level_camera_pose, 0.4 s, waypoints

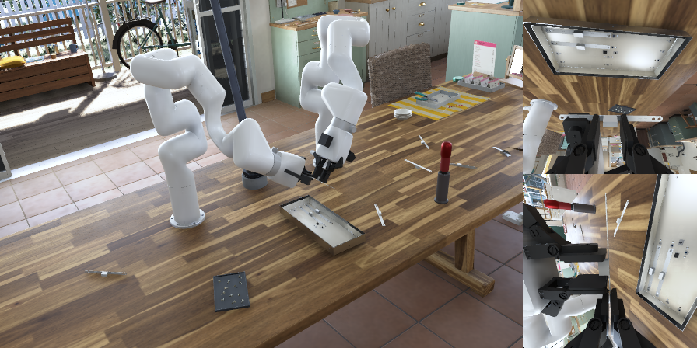R 83 732 1388, 70 54 47, -46 84 -30, 2. L 133 718 1368, -46 83 -33, 57 -1 -82, 27. Camera 920, -4 46 89, 100 8 0
R521683597570554547454584470002 L533679592454583467557499418027

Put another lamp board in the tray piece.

R521683597570554547454584470000 L533680592454583467557499418009
